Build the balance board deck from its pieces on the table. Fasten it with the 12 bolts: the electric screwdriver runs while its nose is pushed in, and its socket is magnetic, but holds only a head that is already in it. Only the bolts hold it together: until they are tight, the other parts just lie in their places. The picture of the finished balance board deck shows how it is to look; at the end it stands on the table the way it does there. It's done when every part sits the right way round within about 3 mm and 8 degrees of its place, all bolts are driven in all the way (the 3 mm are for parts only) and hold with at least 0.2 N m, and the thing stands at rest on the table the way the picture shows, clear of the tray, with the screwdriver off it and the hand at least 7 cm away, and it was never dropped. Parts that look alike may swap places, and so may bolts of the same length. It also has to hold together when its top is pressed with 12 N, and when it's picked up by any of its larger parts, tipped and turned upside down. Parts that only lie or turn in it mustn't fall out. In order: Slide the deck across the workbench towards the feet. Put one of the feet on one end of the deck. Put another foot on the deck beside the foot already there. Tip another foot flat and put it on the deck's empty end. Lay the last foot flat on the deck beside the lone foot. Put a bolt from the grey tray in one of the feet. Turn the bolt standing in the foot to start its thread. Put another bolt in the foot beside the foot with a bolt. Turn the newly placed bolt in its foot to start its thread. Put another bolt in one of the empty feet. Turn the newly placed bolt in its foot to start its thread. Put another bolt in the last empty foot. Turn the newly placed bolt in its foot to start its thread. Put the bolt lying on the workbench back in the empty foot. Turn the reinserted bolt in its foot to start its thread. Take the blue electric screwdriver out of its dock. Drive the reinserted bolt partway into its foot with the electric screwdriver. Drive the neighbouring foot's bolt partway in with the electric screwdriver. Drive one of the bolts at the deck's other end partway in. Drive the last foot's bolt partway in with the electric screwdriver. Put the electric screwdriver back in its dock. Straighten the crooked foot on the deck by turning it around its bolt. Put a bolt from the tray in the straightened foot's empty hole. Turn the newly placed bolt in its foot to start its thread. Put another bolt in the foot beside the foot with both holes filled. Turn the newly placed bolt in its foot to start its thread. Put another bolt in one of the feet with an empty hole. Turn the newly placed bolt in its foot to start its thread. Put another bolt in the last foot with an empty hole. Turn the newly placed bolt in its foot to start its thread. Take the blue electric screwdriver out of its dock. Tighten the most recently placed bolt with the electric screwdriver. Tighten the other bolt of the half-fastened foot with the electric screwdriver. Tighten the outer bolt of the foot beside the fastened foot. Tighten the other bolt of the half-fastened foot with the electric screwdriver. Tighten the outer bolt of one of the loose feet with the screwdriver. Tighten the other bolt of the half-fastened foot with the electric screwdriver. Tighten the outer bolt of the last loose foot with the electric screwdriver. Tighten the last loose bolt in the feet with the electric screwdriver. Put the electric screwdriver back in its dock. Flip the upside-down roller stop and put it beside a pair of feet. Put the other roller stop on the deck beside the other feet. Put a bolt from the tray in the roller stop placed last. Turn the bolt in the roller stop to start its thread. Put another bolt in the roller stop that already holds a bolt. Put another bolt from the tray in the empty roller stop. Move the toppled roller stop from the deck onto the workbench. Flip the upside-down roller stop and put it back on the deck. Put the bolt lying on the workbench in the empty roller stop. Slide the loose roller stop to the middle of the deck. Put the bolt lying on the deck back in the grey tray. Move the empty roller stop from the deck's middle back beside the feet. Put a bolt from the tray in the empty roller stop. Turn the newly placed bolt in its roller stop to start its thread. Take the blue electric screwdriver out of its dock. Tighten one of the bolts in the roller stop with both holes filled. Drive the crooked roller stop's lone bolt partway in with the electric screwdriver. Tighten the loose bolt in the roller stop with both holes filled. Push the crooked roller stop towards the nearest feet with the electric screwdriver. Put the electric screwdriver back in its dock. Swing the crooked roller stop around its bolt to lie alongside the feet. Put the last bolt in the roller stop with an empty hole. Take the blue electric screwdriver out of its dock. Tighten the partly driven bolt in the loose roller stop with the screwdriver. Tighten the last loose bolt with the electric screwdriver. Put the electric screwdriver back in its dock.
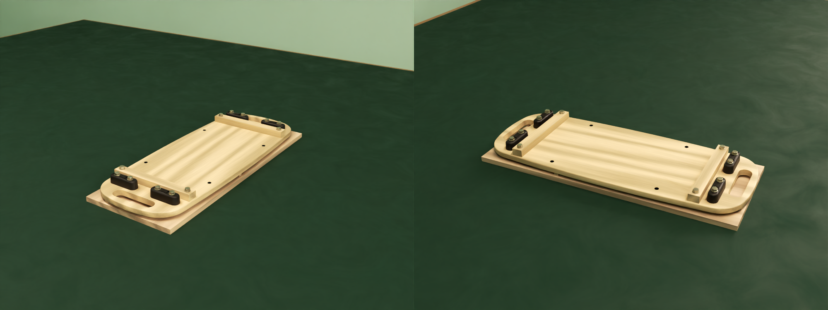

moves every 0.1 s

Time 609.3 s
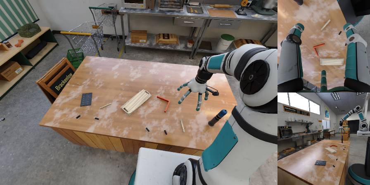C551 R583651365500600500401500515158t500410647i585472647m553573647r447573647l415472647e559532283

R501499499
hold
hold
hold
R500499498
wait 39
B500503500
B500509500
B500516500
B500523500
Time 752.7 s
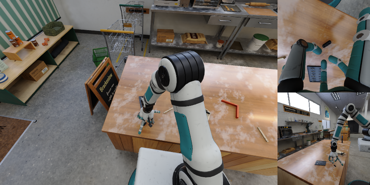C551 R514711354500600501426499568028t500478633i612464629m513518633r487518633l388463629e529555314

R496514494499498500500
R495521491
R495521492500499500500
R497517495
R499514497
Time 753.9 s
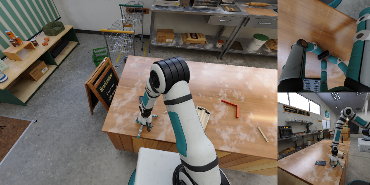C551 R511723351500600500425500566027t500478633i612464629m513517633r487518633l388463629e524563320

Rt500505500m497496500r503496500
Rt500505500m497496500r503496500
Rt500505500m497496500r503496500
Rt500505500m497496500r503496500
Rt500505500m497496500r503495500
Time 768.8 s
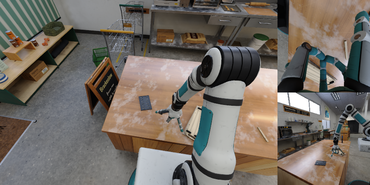C551 R557703355501600500567499574006t500489628i609465632m508509629r492508629l391465633e556548311

R457491527501503501500
R457491527500503501500t500497502i502499498
R458491526500503501500l499500499
R459492526500503501500
R459492527501503501500
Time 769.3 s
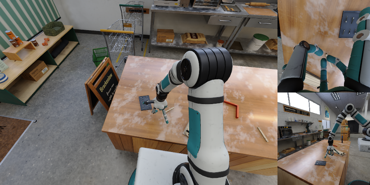C551 R534699369500600500571500570016t500484633i613463629m509513633r490513633l388463629e543550313

R459492527501502501500
R460493526500502500500
R464494523
R471495518
R480496512
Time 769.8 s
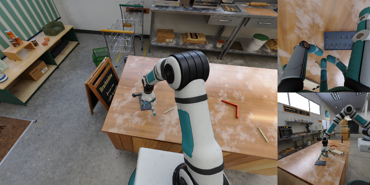C551 R515696382501600500573499568016t500484633i613463629m509513633r490513633l387463629e534556317

R488497507
R494497503
R498498501
hold
hold
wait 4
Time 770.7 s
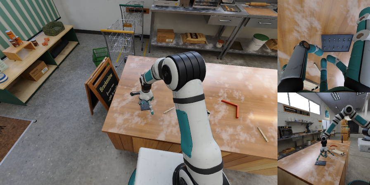C551 R512695384500600500573500568016t500484633i613463629m509513633r490513633l387463629e532557318

hold
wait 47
R504507508500509501500
R508519522500524501500
R512527530500532500500
R512529531501532500500
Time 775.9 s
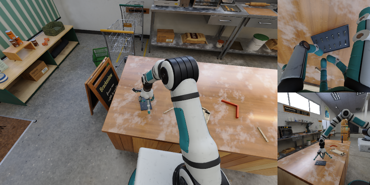C551 R516704393500600500592500539016t500484633i613463629m509513633r490513633l387463629e533565324

R510526525501523500500
R508522517501512500500
R505516510501505500500
R503510506
R502505503
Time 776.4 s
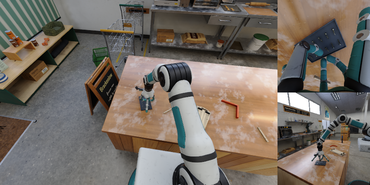C551 R518714401500600500597500523016t500484633i613463629m509513633r490513633l387463629e534577332

hold
hold
hold
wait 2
R501499499500501500500
hold
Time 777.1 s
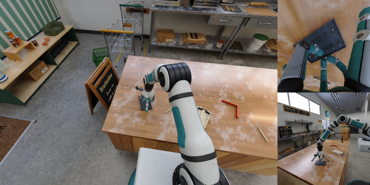C551 R518714401500600500598500522016t500484633i613463629m509513633r490513633l387463629e534577332

hold
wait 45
R500501500
R499508502500499500500
R499515504
R500515503
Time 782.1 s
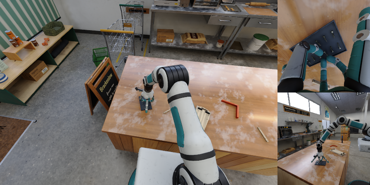C551 R518719403500600500597500523016t500484633i613463629m509513633r490513633l387463629e533581334

R500510502
R500507500
R500506499
R501503499
hold
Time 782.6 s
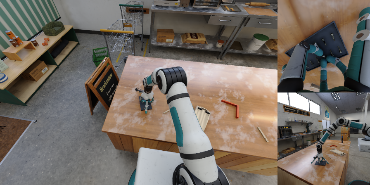C551 R518722403500600500597500523016t500484632i613463629m509513632r490513632l387463629e533585335

R501501499
Rm501501500r500501500
hold
Rt500501501m500499501r501499501
Rt500504501m498496501r503497501
hold
Rt500505500m497496500r503496500
R500500498t500502499i499501501m499499499r501499499l501500501
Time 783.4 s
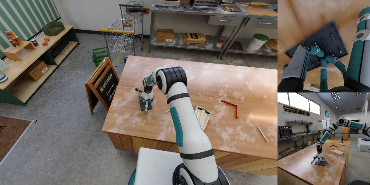C551 R518722403500600500597500523008t500488632i613463629m507510632r493510632l387463629e533585335

R500497498t500502498i495502505m499499498r501499498l505502504
R500493498i494502505l506502505
R501490499t500502499i494502505m498498499r502498499l506502505
R501491499t500501500i495502504l506502505
R501495499i494502505l506502505
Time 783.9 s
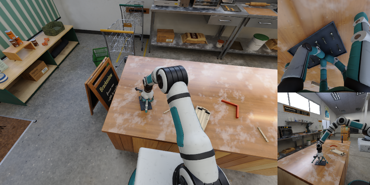C551 R518719403500600500597500523005t500490631i606466635m507508632r493508632l394466635e533582334

Ri494502504l506502504
Rl504501503
Ri499500501l503501502
Ri497501501l503501502
Rl502501501
R502493498i500500499r502500499
